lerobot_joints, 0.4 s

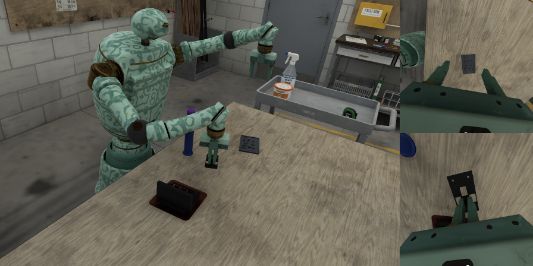R joints 80 21 -58 80 113 -135 -17, 593 -136 81, 1 0 -100, 90 44 1, 7. L joints 126 47 -89 79 157 -141 4, 564 321 310, 0 0 -100, 100 9 0, 76. Torso joints 211. Base. Camera 1034 -1035 784, -43 75 -50, 84 53 9
{"right_j1.pos": 80.2, "right_j2.pos": 21.0, "right_j3.pos": -58.5, "right_j4.pos": 80.2, "right_j5.pos": 113.0, "right_j6.pos": -135.0, "right_j7.pos": -16.7, "right_grip.pos": 6, "left_j1.pos": 126.1, "left_j2.pos": 46.8, "left_j3.pos": -88.9, "left_j4.pos": 78.9, "left_j5.pos": 156.8, "left_j6.pos": -140.9, "left_j7.pos": 4.2, "left_grip.pos": 69, "t1.pos": 211.2, "forward.pos": 0.0, "left.pos": 0.0, "turn_left.pos": 0.0}

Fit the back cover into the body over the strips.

{"right_j1.pos": 83.6, "right_j2.pos": 32.6, "right_j3.pos": -63.2, "right_j4.pos": 86.7, "right_j5.pos": 118.6, "right_j6.pos": -130.6, "right_j7.pos": 16.8, "right_grip.pos": 4, "left_j1.pos": 126.0, "left_j2.pos": 46.8, "left_j3.pos": -89.0, "left_j4.pos": 78.9, "left_j5.pos": 156.7, "left_j6.pos": -140.9, "left_j7.pos": 4.2, "left_grip.pos": 69, "t1.pos": 211.6, "forward.pos": 0.0, "left.pos": 0.0, "turn_left.pos": 0.0}
